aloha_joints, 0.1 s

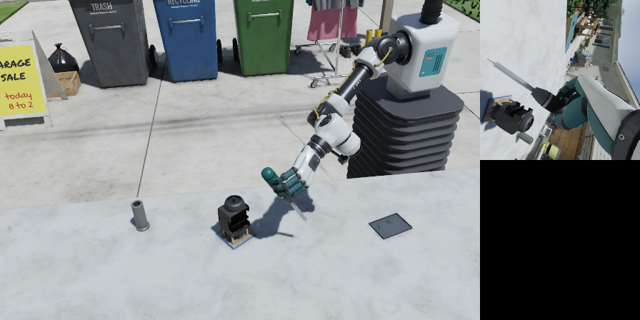R joints 31 52 82 -1 -77 -18, 458 -712 1001, -29 -78 -56, 95 -27 -12, 30, tips 16 22 124, 21 67 125, 4 66 126, -13 65 121, -28 63 109. Torso joints 288. Base. Camera 1325 -998 1750, -80 16 -58, 24 97 -6
[0.535, 0.902, 1.430, -0.010, -1.347, -0.312, 0.31, 0.016, 0.022, 0.124, 0.021, 0.067, 0.125, 0.004, 0.066, 0.126, -0.013, 0.065, 0.121, -0.028, 0.063, 0.109, 0.288, 0.000, 0.000, 0.000]

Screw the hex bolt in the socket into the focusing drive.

[0.526, 0.940, 1.375, -0.149, -1.287, -0.321, 0.16, 0.013, 0.055, 0.112, 0.021, 0.053, 0.120, 0.005, 0.051, 0.120, -0.012, 0.059, 0.120, -0.028, 0.063, 0.109, 0.288, 0.000, 0.000, 0.000]
